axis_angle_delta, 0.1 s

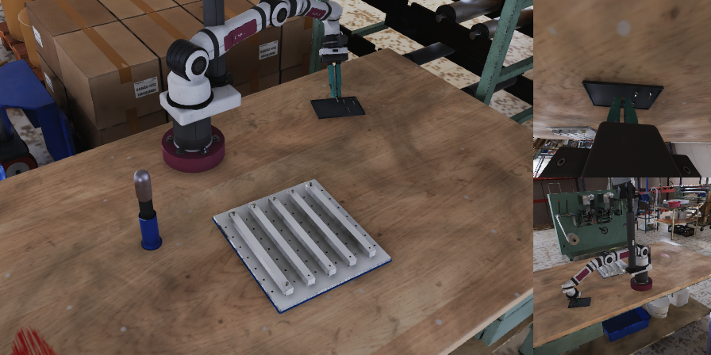R 12 494 34, 53 -25 -81, 42 91 0, 6. Camera 1101 -553 968, -61 45 -65, 57 82 3

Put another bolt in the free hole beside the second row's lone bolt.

position: 0.0 -0.1 0.4; gripper: 0.0
